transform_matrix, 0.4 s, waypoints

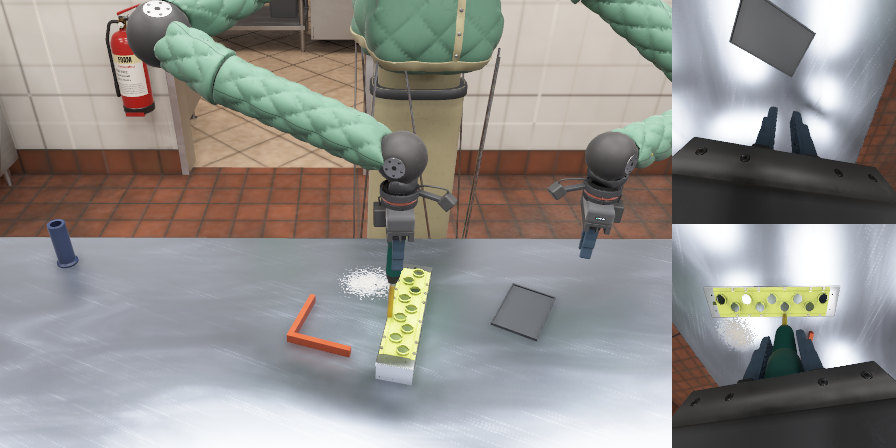R 717 -123 193, 1 1 -100, 100 -1 1, 34. L 631 265 152, 1 0 -100, -97 26 -1, 19. Base. Camera 1618 -223 877, -83 -1 -56, -1 100 0
right matrix: 0.007 1.000 0.007 0.717 1.000 -0.007 0.014 -0.123 0.014 0.007 -1.000 0.193; gripper: 0.034
left matrix: -0.259 -0.966 0.008 0.631 -0.966 0.259 -0.001 0.265 -0.001 -0.008 -1.000 0.152; gripper: 0.019
base: 0.000 0.000 0.000

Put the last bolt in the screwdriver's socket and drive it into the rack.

right matrix: 0.007 1.000 0.005 0.717 1.000 -0.007 0.017 -0.123 0.017 0.005 -1.000 0.189; gripper: 0.000
left matrix: -0.259 -0.966 0.008 0.631 -0.966 0.259 0.000 0.264 -0.002 -0.008 -1.000 0.152
